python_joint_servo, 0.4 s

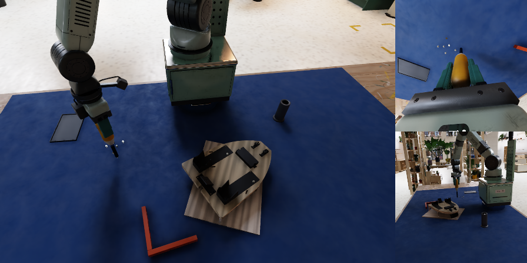R joints 35 35 -13 120 17 26 -5, 282 -331 160, 0 -1 -100, 84 55 -1, 35. Camera 740 -129 633, -65 12 -75, 16 99 2
arm.servo_j([0.619, 0.617, -0.234, 2.094, 0.293, 0.457, -0.083])
arm.gripper.move(0.035)

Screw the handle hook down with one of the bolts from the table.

arm.servo_j([0.654, 0.609, -0.204, 2.094, 0.271, 0.460, -0.156])
arm.gripper.move(0.000)
